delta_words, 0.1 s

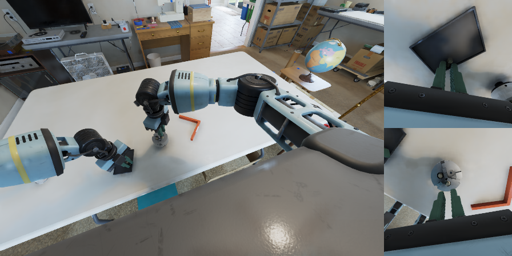R -136 465 330, -1 100 0, 30 0 96, 13. L -288 559 220, 18 98 5, 52 -14 84, 11. Base. Head -20 53. Camera 579, 0 80 60, 100 0 0

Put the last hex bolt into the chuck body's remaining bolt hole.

R right 0 L right 1 down 2 away 1 tipaway 0 B500500500
